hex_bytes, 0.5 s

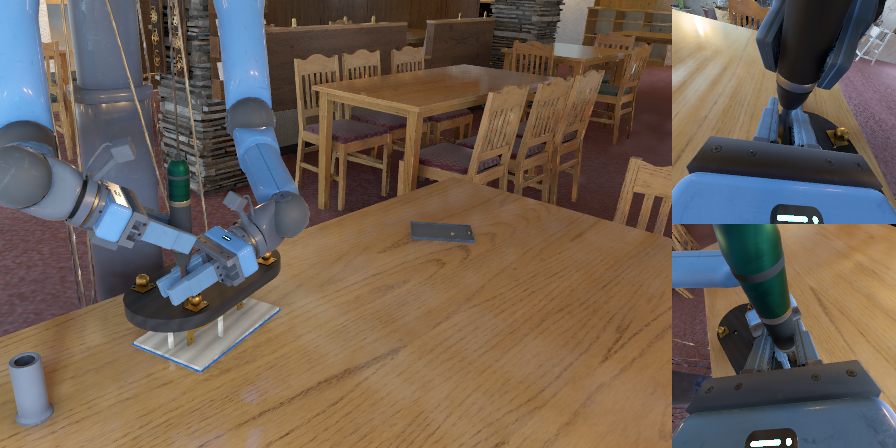R -209 354 792, 75 51 42, 46 5 -89, 29. L -224 434 782, -70 29 -66, -69 -3 72, 19. Base. Camera 573, 1 38 92, 100 -3 0

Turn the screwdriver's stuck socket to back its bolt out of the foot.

8077FF7FD8017E37FBFFF7F985A8004337CE938CC9800800800
